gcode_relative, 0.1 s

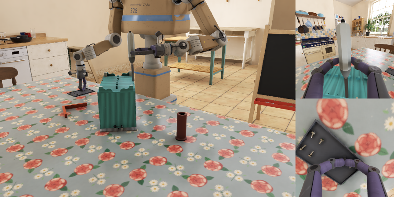R 347 -317 1, 0 0 -100, -81 -59 0, 0, tips 0 -8 129, 0 6 129. L 444 240 322, 81 -58 -3, -58 -81 0, 23, tips 0 21 145, 0 -19 146. Base. Camera 1268 1015 494, -72 -61 -33, -64 77 -1

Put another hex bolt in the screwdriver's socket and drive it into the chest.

T1 G91 G1 X0.1 Y-0.3 Z4.3 A0.0 B-0.1 C0.0 S0.0
T1 M100 (thumb) 0.0 1.1 -0.5
T1 M100 (index) 0.0 -1.3 -0.6
T2 G91 G1 X-0.1 Y0.1 Z-0.5 A0.0 B0.0 C0.0 S8.4
